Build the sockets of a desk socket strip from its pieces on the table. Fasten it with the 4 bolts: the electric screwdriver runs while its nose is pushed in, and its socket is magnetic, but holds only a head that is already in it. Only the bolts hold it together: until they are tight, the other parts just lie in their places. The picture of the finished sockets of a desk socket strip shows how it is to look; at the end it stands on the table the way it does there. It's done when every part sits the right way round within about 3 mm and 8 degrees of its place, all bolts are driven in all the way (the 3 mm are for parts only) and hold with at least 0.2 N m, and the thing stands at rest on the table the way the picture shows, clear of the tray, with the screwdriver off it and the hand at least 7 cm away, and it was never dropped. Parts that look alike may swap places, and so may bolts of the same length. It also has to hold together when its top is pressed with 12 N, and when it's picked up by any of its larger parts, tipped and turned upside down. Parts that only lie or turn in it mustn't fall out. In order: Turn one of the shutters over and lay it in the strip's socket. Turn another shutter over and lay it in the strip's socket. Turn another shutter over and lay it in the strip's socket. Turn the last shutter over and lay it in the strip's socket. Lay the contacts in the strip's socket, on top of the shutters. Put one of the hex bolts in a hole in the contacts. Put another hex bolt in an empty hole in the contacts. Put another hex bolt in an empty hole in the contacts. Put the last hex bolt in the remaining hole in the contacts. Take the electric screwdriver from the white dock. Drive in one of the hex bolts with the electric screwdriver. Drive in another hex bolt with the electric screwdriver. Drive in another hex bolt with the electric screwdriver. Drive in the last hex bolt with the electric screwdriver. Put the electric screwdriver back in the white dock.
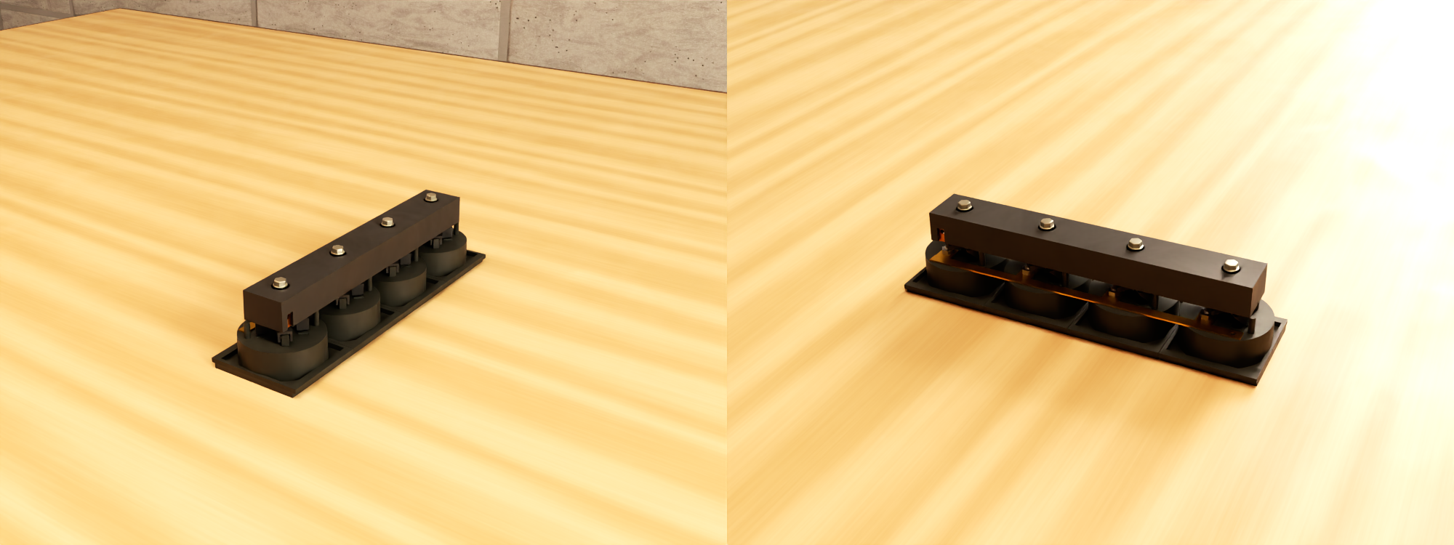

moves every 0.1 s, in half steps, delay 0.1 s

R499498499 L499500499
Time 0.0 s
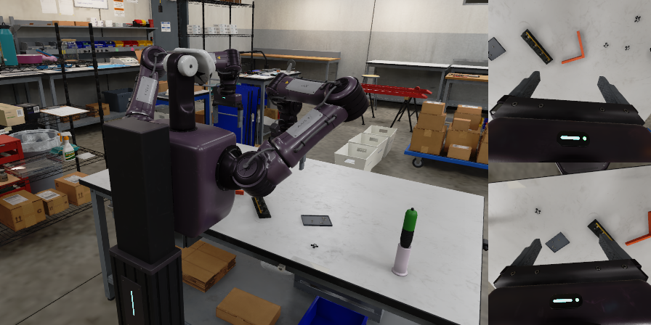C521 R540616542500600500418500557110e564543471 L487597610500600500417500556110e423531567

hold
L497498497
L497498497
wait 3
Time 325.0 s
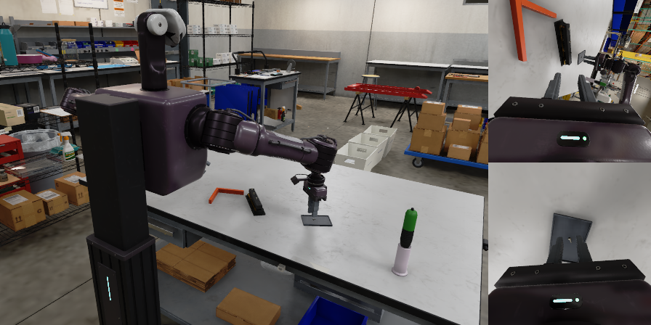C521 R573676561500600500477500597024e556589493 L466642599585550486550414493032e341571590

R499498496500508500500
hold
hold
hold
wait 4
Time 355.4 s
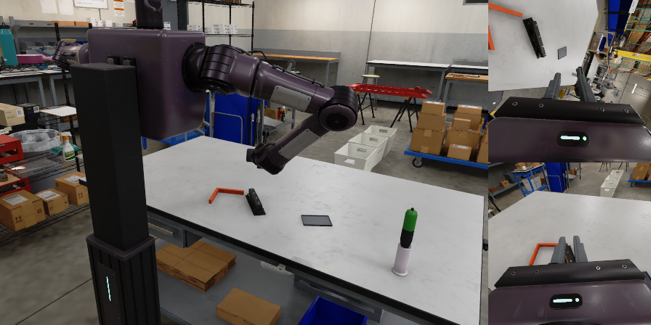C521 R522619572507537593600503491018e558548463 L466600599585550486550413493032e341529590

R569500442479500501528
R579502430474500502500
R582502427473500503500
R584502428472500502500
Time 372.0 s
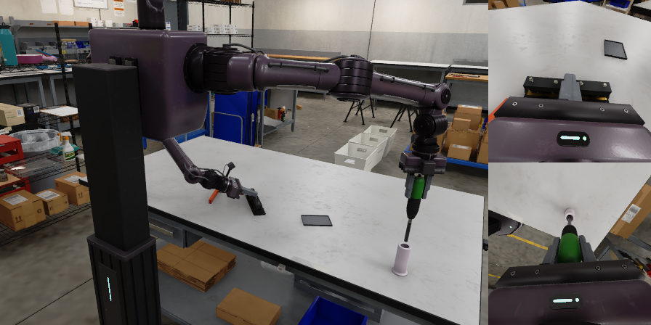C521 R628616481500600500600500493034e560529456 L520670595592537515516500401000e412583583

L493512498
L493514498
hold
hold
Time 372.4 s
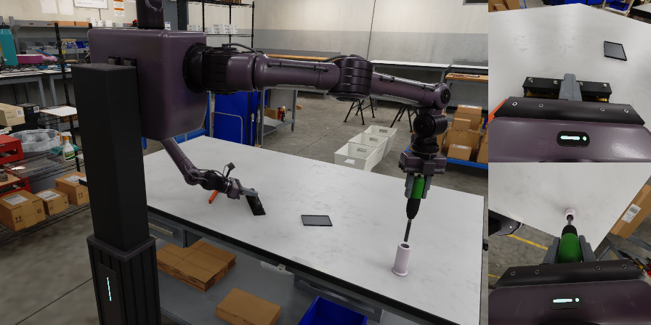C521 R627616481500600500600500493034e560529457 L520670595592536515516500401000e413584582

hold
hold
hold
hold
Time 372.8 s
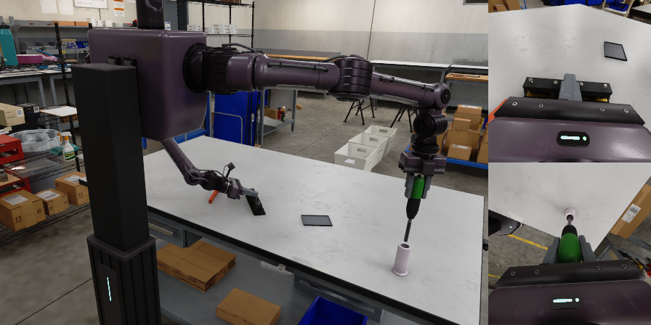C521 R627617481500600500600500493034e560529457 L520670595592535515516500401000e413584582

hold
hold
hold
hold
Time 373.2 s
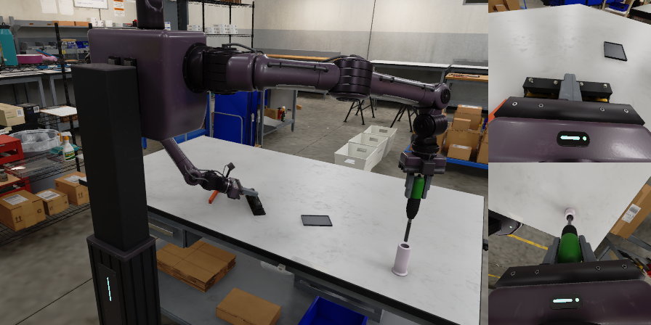C521 R627617481500600500600500493034e560529457 L520670595592535515516500401000e413584582

hold
hold
hold
hold
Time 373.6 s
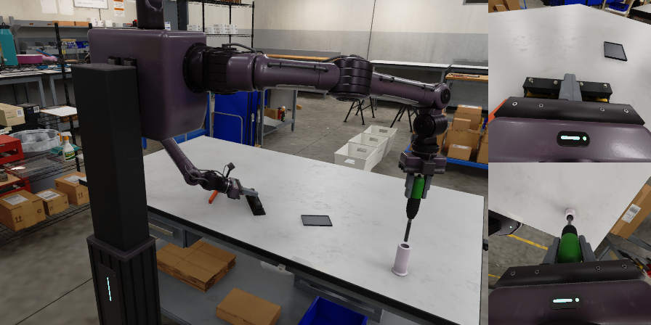C521 R627616481500600500600500493034e560529457 L520670595592535515516500401000e413584582

hold
hold
hold
hold
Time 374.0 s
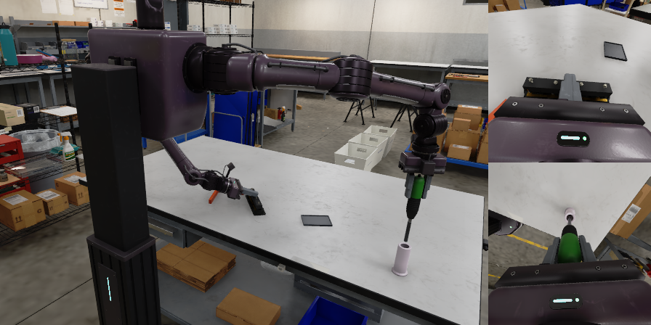C521 R628616481500600500600500493034e560529457 L520670595592535515516500401000e413584582

hold
hold
hold
hold
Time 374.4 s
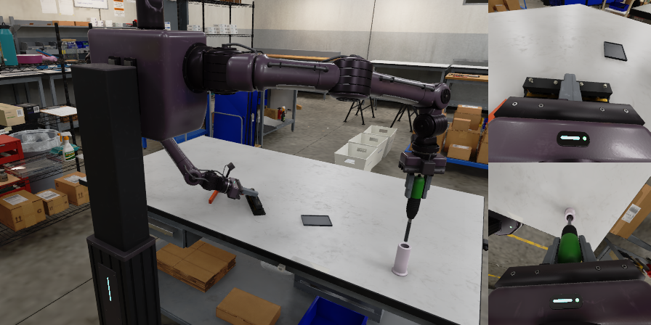C521 R628616481500600500600500493034e560529457 L520670595592535515516500401000e413584582

hold
hold
hold
hold
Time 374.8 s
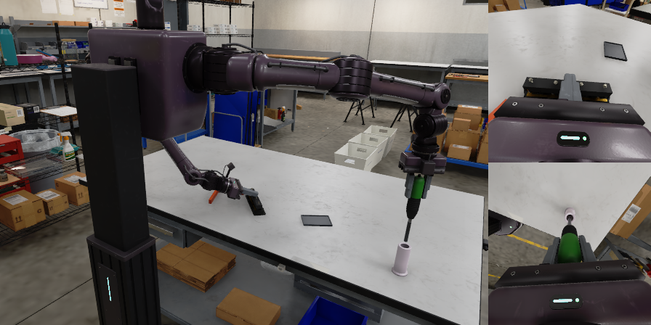C521 R628616481500600500600500493034e560529457 L520670595592535515516500401000e413584582

hold
hold
hold
hold
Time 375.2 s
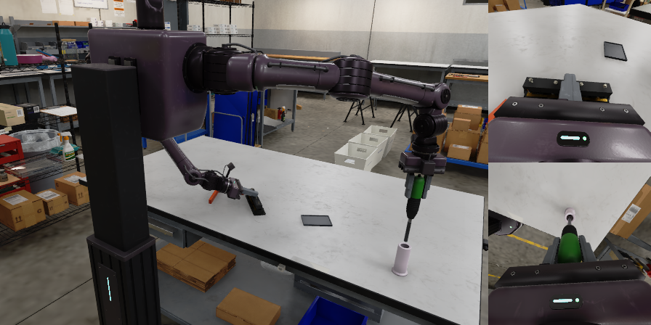C521 R628616481500600500600500493034e560529457 L520670595592535515516500401000e413584582

hold
hold
hold
hold
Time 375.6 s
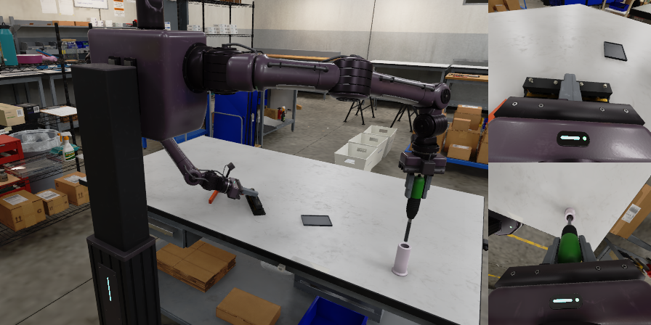C521 R628616481500600500600500493034e560529457 L520670595592535515516500401000e413584582

hold
hold
hold
hold
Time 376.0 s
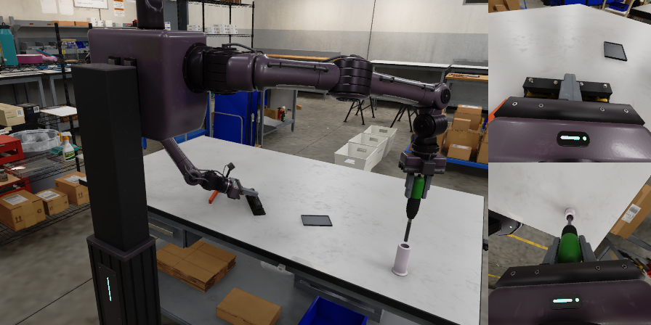C521 R628616481500600500600500493034e560529457 L520670595592535515516500401000e413584582

hold
hold
hold
hold
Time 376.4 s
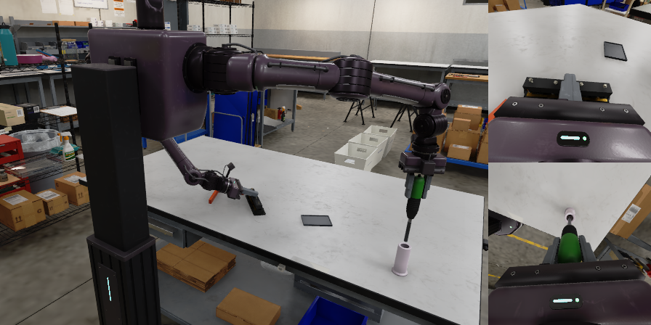C521 R628616481500600500600500493034e560529457 L520670595592535515516500401000e413584582

hold
hold
hold
hold
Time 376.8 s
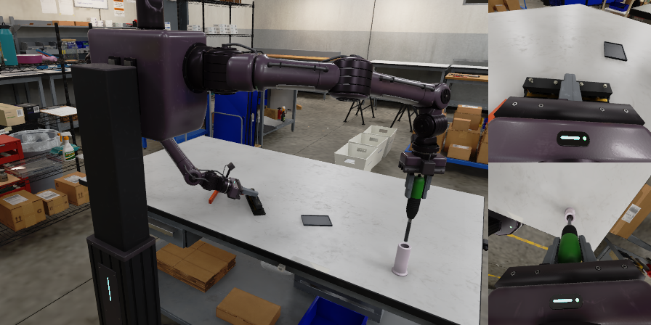C521 R628616481500600500600500493034e560529457 L520670595592535515516500401000e413584582

hold
hold
hold
hold
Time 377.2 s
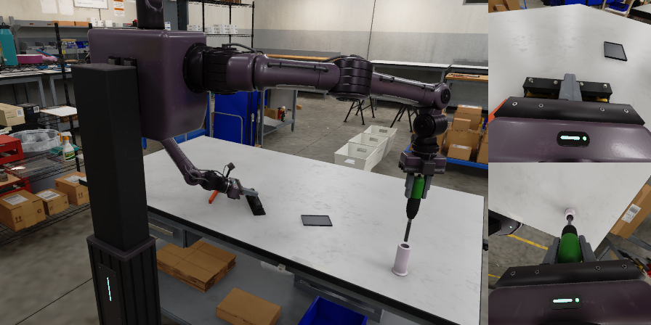C521 R628616481500600500600500493034e560529457 L520670595592535515516500401000e413584582

hold
hold
hold
hold
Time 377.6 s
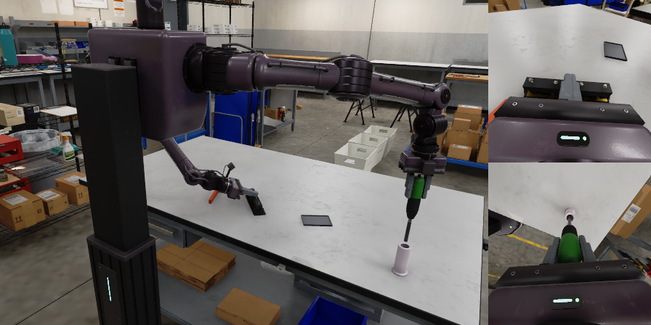C521 R628616481500600500600500493034e560529457 L520670595592535515516500401000e413584582

R497492500 L492512497
R497486500 L492508497
R493478504 L492502497
R485468511 L493492498
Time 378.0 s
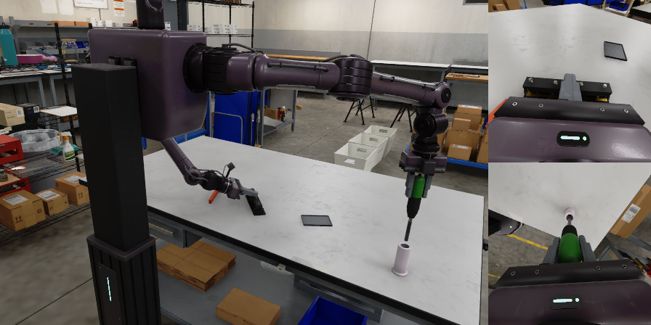C521 R628615481500600500600500493034e560528456 L520670595592536515516500401000e412583583

R476462522e498480491 L492478497
R460462534 L489462497
R446466547 L482454495
R433472557 L473446495
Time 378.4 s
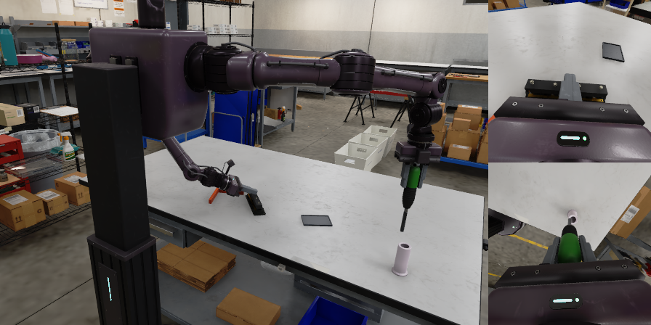C521 R622608487500600499600500492034e558525451 L518665595591538515516500401000e408578590

R427476568e497488494 L468440494
R423478573 L468438494e466458543
R428482569e502482511 L472442496
R437484558 L472450496
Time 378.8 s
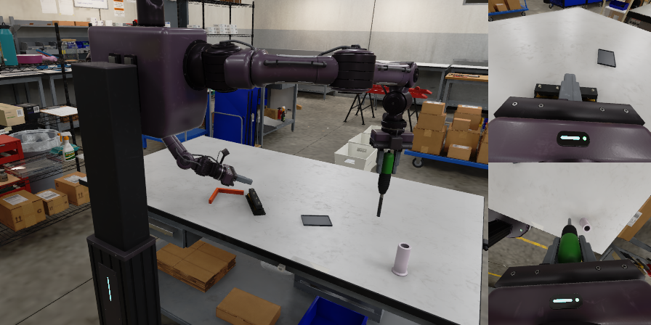C521 R609604500500600500600500493034e558523449 L512654594591538515516500401000e401570597

R450486546 L479456498
R463490528e502490514 L482474495
R480490516 L490484495
L494492497
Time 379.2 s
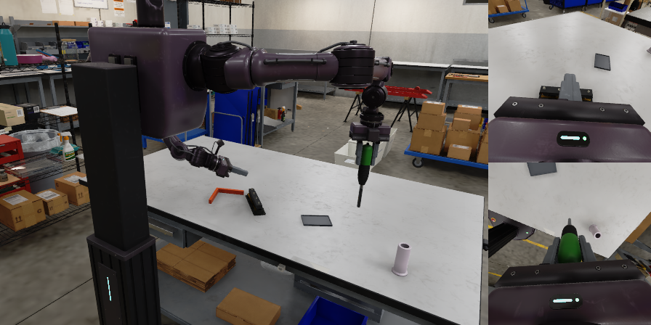C521 R598602511500600499600500493034e558521450 L508645593591538515516500401000e395564601

R494496500
R496496498
hold
B500502500
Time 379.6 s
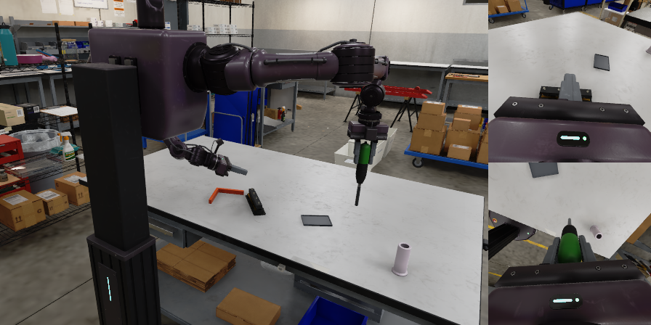C521 R597602511500600500600500492034e558521451 L508644593591538515516500401000e395564602

B500512500
B500527500
B500541500
B500551501
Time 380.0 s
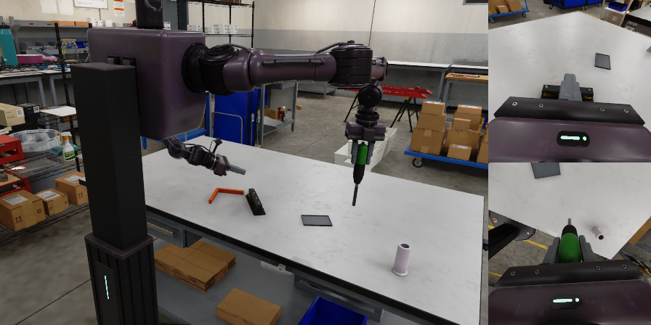C521 R592602515499600500600501492034e549520456 L502644596591538515516501401000e386564608

B500555501
B500552500
B500544500
B500531500
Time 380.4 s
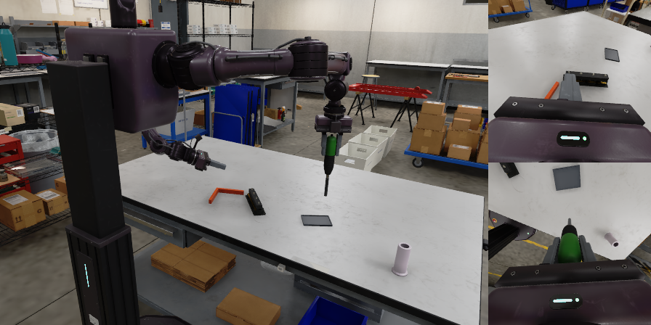C521 R572601529501600499600499493034e535520467 L482644610592537515516500401000e371564618

B500515500
hold
hold
hold
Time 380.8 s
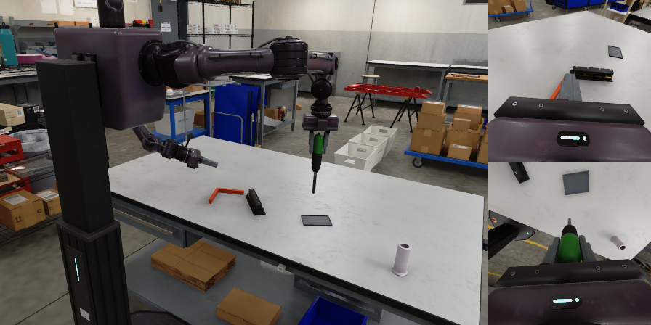C521 R566601533500600499600500493034e527521472 L476644614591537515516500401000e364564623

hold
hold
hold
hold
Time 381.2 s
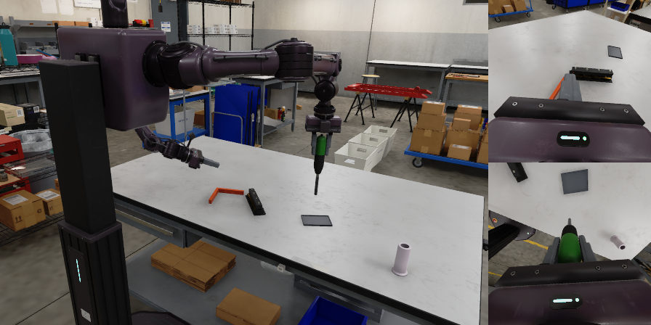C521 R567602532500600500600500493034e528521471 L477644614591538515516500401000e364564622

hold
hold
hold
R494498500 L496502501
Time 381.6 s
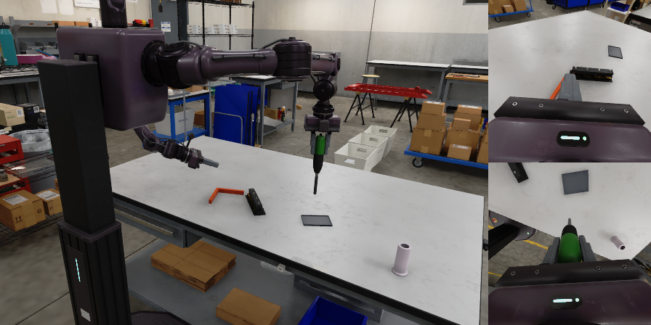C521 R567602533500600500600500493034e528521472 L477644614591538515516500401000e364564622

R493508501e502514509 L494514500e503516500
R494526500e502532509 L496530498e503534500
R497540500e501546507 L497542500e501546501
R499548499e501552507 L499550501e503552500
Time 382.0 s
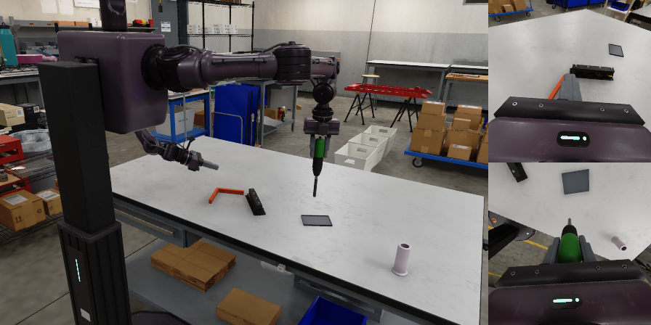C521 R566606533500600500600500493034e528527472 L477649614591538515516500401000e364570622

R499552499e501554507 L499554499e503556500
R496546498e501550507 L497548497e501554501
R496536498e501542507 L497538500e500544506
R496522498 L496524501e501530507
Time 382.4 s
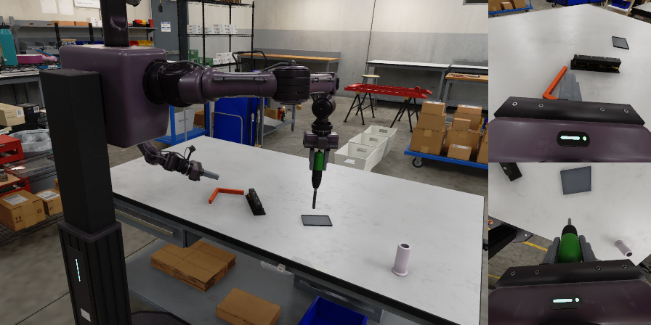C521 R567617533500600500600500493034e528536472 L477660614591538515516500401000e364579622

hold
hold
hold
L497502497
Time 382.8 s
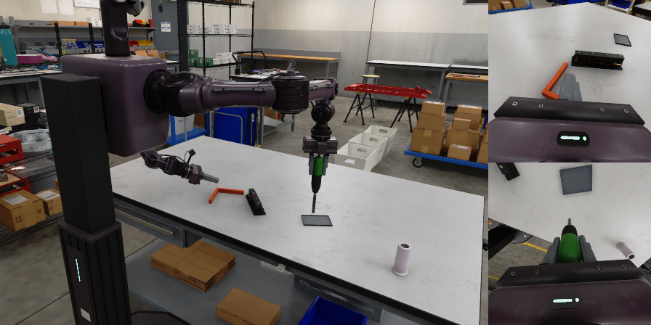C521 R567620533500600500600500493034e528540472 L477663614591538515516500401000e364583623

hold
hold
hold
L499498499
L506492492
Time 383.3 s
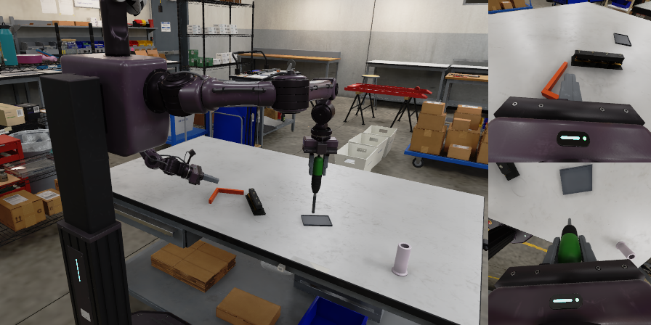C521 R567620533500600500600500493034e528540472 L477663614591538515516500401000e364583622

L516482485
L532474476
L548468467
L561470457
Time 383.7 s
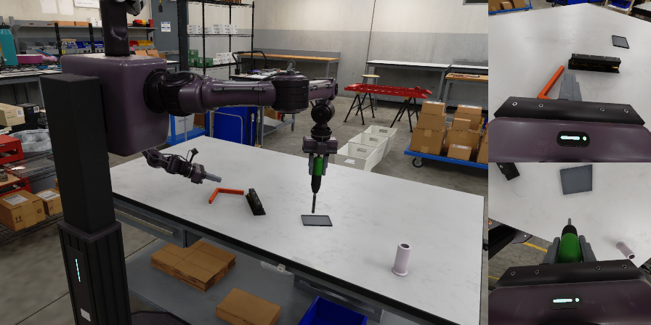C521 R567620533500600500600500493034e528540472 L481660611591538515516500401000e366583623

L569478450
L572496448
L571510451e572526466
L564524460
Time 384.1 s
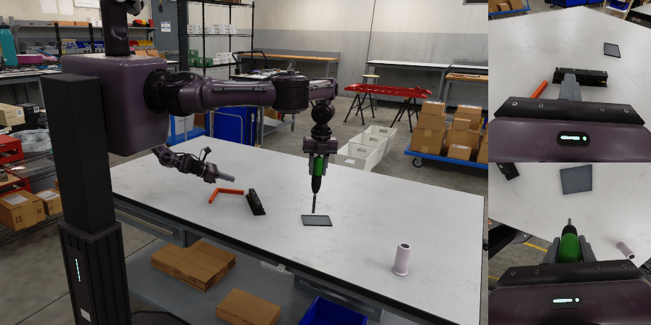C521 R567620533500600500600500493034e528540472 L497656601591538515516500401000e378586619

L555530471
L542532483
L529528493
L517520498
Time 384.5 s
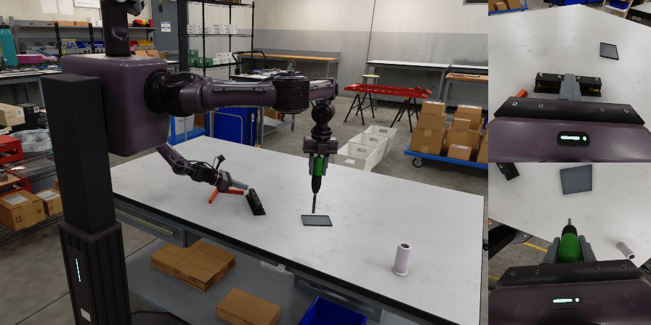C521 R567621533500600500600500493034e528540472 L511664594591538515516500401000e391593609

L508512500
L503504500
hold
hold
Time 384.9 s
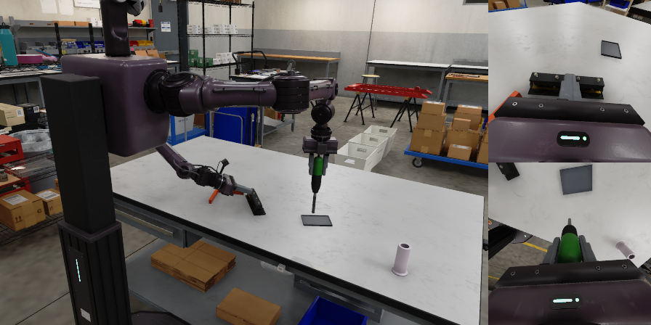C521 R567620533500600500600500493034e528540472 L513666594591538515516500401000e393594607

hold
hold
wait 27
L503502500
L511504503
